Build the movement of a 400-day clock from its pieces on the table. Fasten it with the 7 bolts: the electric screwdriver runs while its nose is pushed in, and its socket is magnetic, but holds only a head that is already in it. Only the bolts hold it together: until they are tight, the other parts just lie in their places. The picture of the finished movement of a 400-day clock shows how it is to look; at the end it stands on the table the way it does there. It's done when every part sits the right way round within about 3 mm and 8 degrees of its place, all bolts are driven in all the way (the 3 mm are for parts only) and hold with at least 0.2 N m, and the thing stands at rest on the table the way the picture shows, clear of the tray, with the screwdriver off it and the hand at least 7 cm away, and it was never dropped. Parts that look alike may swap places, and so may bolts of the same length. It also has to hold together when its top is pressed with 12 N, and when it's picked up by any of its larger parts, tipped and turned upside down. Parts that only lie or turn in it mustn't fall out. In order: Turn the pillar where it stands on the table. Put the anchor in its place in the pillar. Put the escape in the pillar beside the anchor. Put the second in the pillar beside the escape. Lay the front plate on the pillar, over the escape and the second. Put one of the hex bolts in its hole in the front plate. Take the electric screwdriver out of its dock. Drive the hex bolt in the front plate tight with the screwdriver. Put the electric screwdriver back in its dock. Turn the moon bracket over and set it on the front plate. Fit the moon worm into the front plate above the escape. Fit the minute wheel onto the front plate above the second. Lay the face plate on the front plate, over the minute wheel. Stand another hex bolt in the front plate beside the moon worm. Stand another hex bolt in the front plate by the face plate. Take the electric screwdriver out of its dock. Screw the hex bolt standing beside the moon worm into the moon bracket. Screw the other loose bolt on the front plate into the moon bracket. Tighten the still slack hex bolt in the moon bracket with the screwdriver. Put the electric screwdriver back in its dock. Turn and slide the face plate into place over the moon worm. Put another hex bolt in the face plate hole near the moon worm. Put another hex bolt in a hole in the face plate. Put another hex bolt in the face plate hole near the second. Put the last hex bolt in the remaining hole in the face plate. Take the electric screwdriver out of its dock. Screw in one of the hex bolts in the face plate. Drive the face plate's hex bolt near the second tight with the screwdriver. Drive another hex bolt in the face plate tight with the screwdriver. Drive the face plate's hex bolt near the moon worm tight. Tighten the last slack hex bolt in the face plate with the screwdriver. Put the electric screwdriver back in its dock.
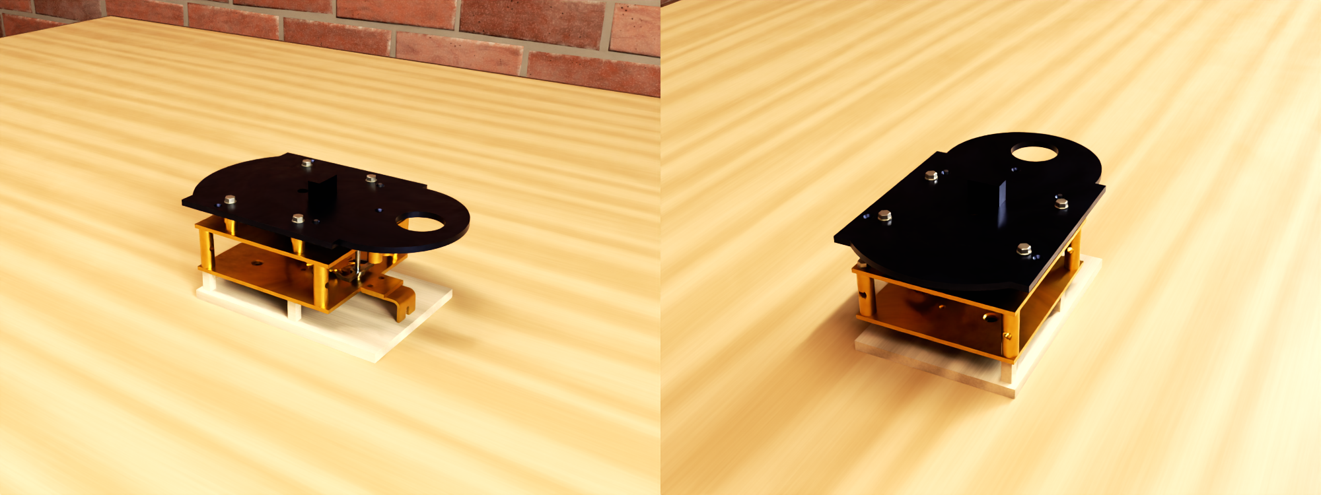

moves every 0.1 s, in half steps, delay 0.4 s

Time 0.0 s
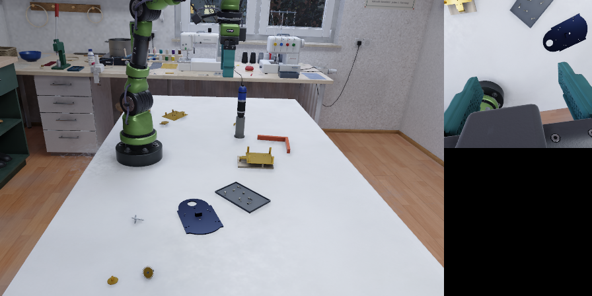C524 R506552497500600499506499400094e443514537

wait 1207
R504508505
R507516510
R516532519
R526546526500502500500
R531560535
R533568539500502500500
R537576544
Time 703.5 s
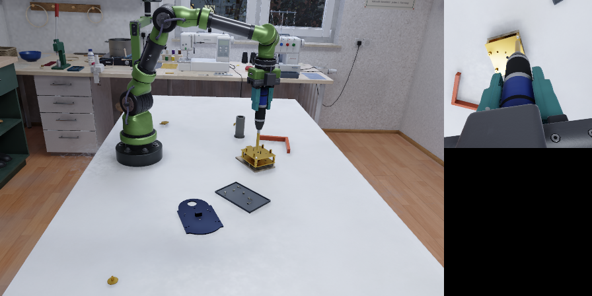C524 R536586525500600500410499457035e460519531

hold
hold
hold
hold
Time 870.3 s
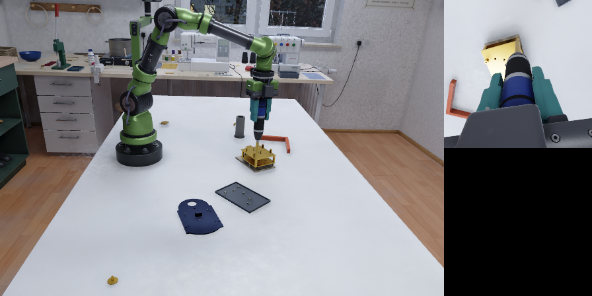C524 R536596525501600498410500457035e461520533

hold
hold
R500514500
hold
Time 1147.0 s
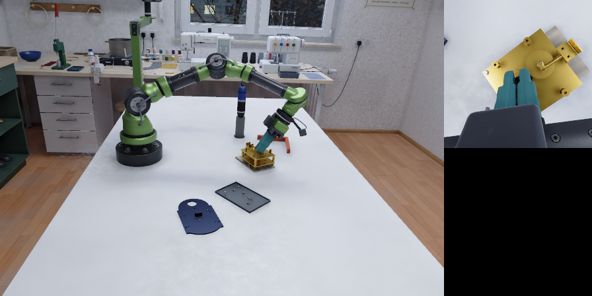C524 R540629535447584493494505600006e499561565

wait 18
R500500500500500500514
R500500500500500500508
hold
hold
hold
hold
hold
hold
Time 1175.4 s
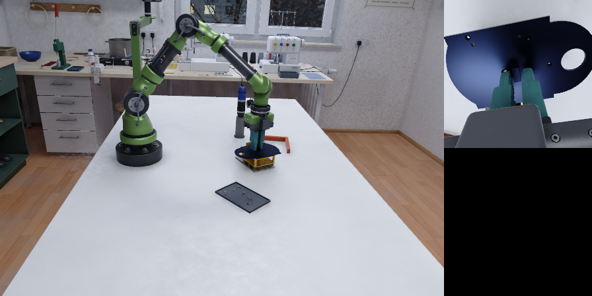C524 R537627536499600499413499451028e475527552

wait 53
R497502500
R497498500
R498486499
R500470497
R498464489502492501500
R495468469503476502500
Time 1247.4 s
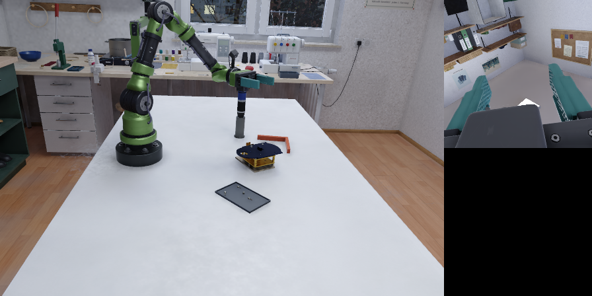C524 R542570549572498430570500572070e449518568

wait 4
R501500498501502498500
R500500497508506496500
R496500495516512495500e507500493
R495502494524518490500
R492504494534524487500
R488508499542530486500
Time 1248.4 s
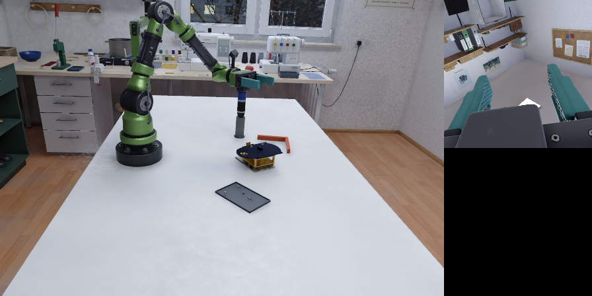C524 R542570549570498429571497570070e449518569

R484516508551534485500
R483524520558536485500
R479530532562540486500e516504495
R478532551567542489500
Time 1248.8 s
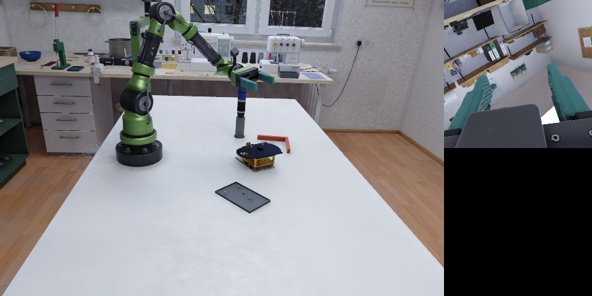C524 R541570548557511419581475553070e451519568

R477532570571540494500
R478528588572538496500
R478520602572536500500
R479508611571532504500e520504490
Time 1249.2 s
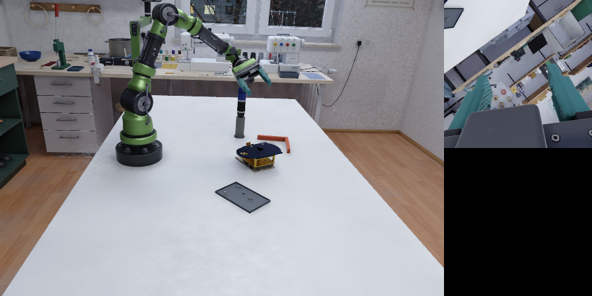C524 R536576555535545418587451510070e454520568

R479496614567528507500
R482484610563524509500
R482474603557518509500
R485468588549514508500
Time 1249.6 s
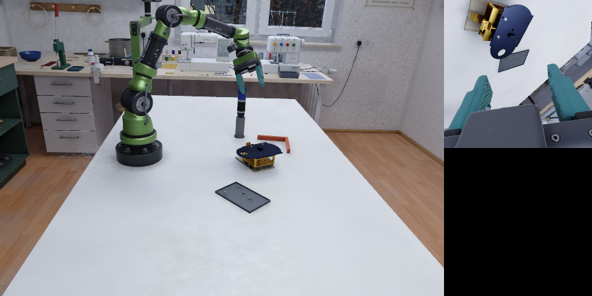C524 R531581576516583446582459461070e457520567

R488468571539510508500
R490474552530506507500
R492482531519504504500
R497490515
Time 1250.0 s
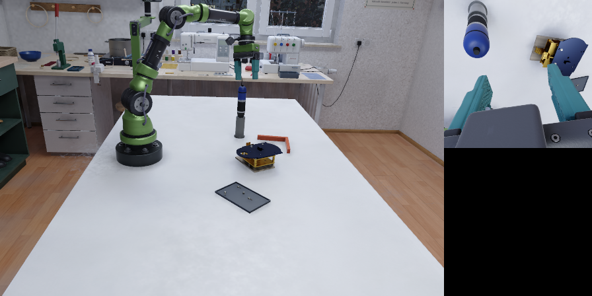C524 R528576598505599484576486437070e460521566

hold
hold
hold
hold
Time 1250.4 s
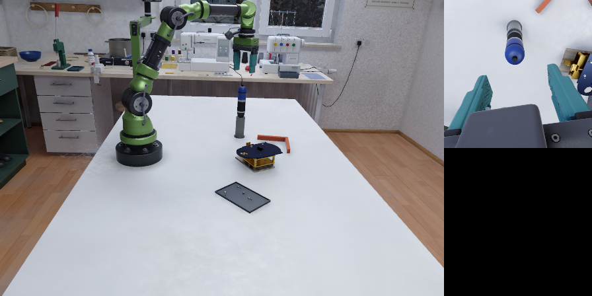C524 R526571606501600499574498433070e460521565

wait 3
R500502500
R500534500
R500572497
R500562497
R500526500
R500504500
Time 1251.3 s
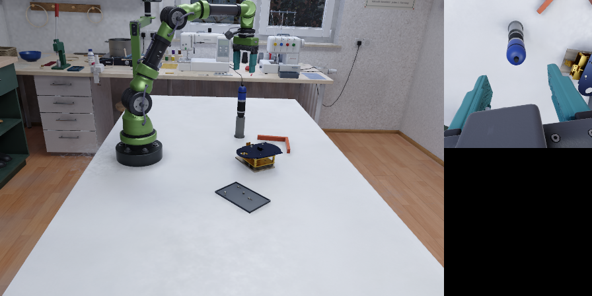C524 R526574606501600499574498433070e460521565

R500500500502500501500
hold
hold
hold
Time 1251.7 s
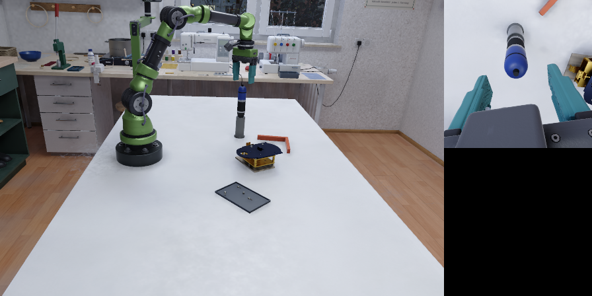C524 R526583606501600499574498433070e460521565

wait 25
R500502500500500500503
R500510500
R500520500500500500494
R502534501
R500546503500500500484
R499556502
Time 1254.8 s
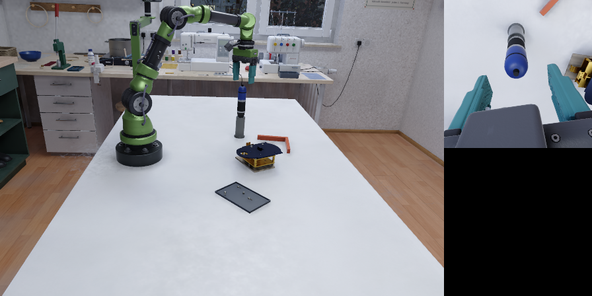C524 R526583606501600500574499433070e460521565

R500556500500500497487
R500552500
R499544502
R499536502498500499500
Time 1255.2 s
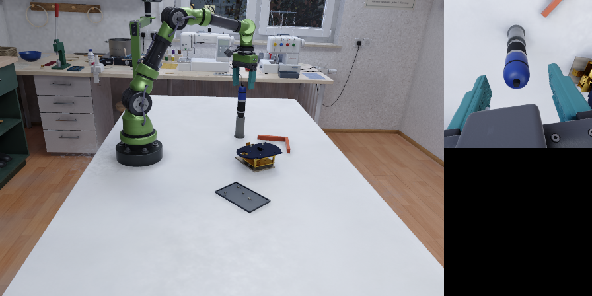C524 R526591606501600499574499433058e462522565

R500528500
R498518499
R497510500500500500503
R499504502
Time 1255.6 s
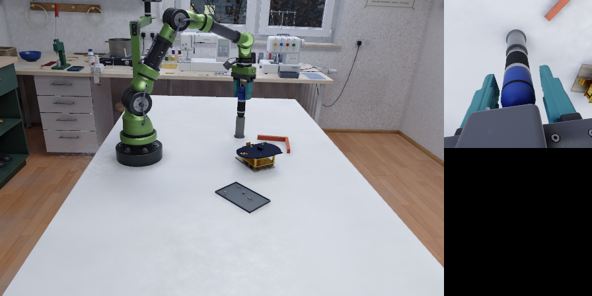C524 R526602606502600499574498433052e463523566

hold
R500500500500500500460
R500500500500500500460
R500500500500500500460
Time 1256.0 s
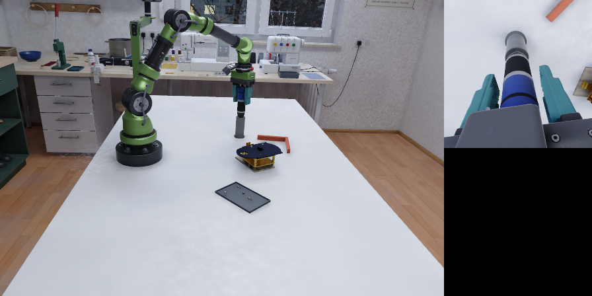C524 R526606606503600498574497433053e463523567

hold
R500500500500500500460
R500500500500500500462
hold
hold
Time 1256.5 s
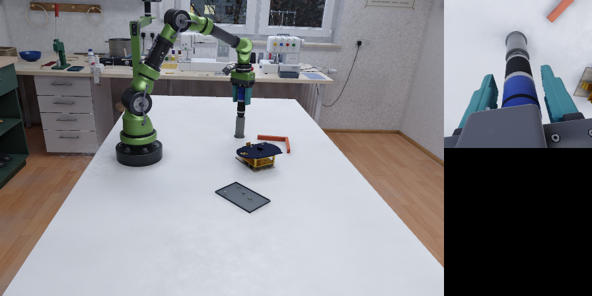C524 R526606606503600498574497433045e463523567

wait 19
R501498498
R501492498
R501482498
R502462501500500500500
R502442501502500501500
R503428500
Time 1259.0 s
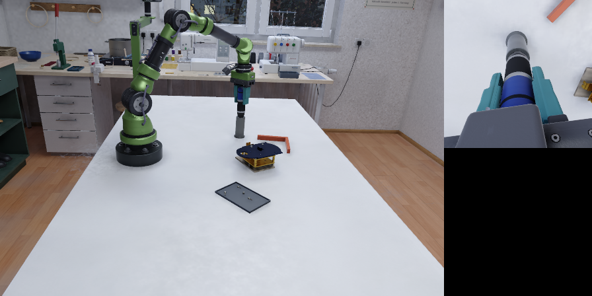C524 R526606606502600499574498433035e463523567

R504422501
R504424498
R504432488500502500500
R505456459500506500500
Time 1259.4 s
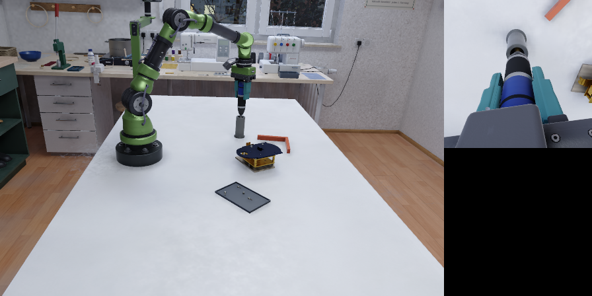C524 R526596606502600499574498433035e462522565

R507482429500510500500
R511496407502514501500
R511500397499514502500
R509500393499514502500
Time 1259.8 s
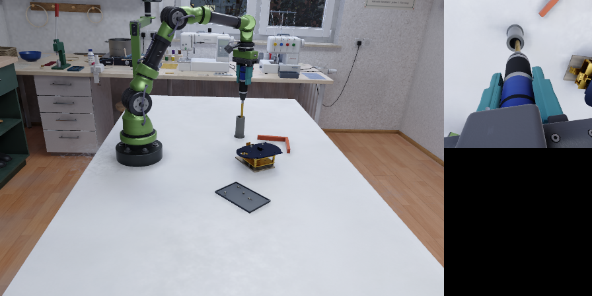C524 R527581604502600499574498432035e460520563

R506502396500514500500
R508502397500516500500
R510500398498516499500
R511500397500514500500
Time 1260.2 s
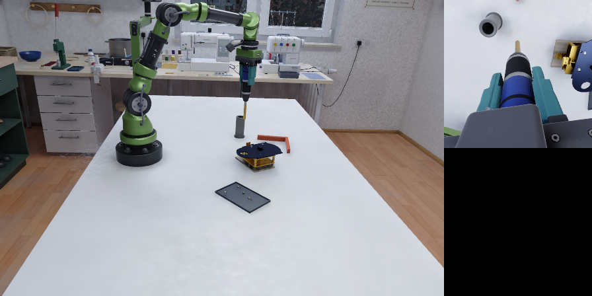C524 R529581583501600499567499426035e456517556

R511502397500514500500
R510502411500512500500
R506500430497510500500
R504498454497508500500
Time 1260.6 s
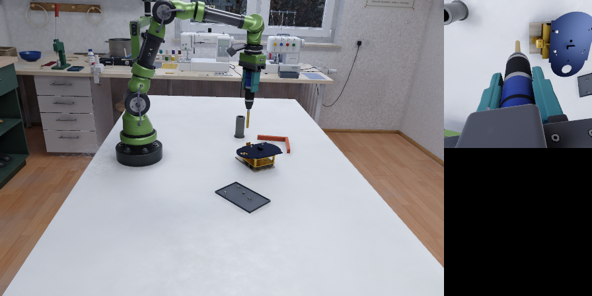C524 R531581561501600499558499418035e454516550

R503498472
R502498487500502500500
hold
hold
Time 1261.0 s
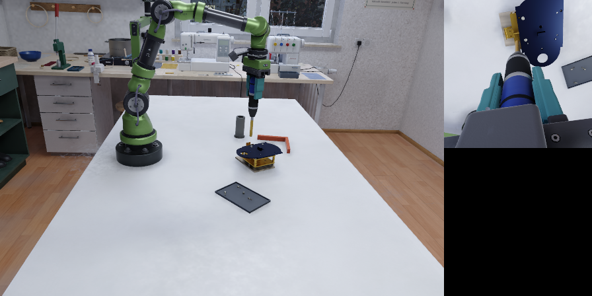C524 R532582543501600499550499414035e455517547

hold
hold
hold
hold
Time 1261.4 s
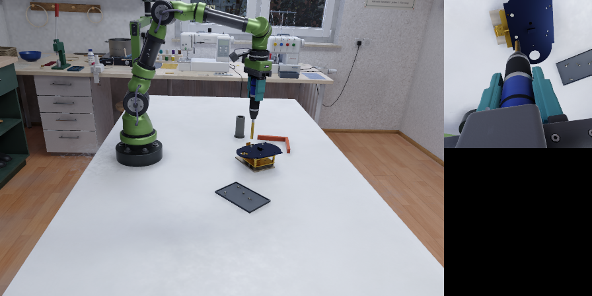C524 R533582540501600499549498413035e456517547

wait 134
R502504501
R502518501
R502528504
R502528504
R500522503
hold
hold
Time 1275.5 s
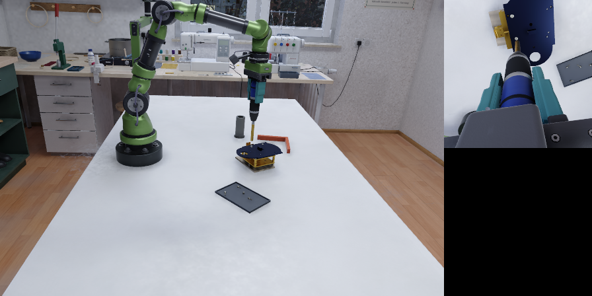C524 R533586541501600499549498413035e457517547

hold
R500498500
hold
hold
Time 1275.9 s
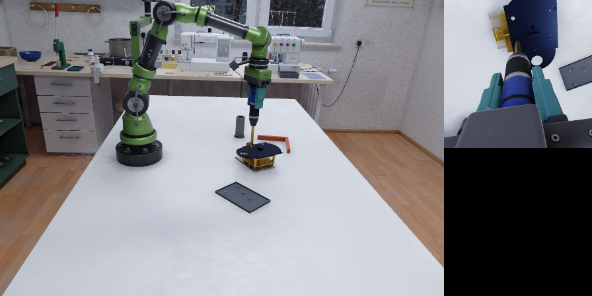C524 R533589541501600499549498413035e457517547

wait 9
R500500500
R499504502
R499506502
R500504500
R500508500
R500510500
hold
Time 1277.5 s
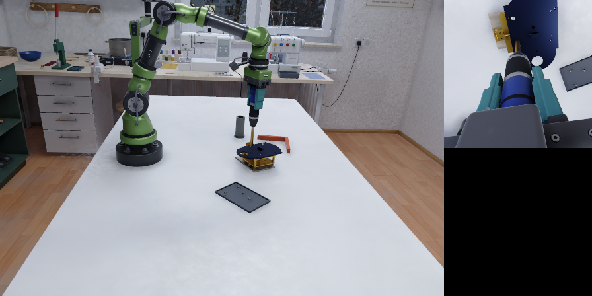C524 R533590541501600499549498413035e457517547

R500508503
hold
hold
hold
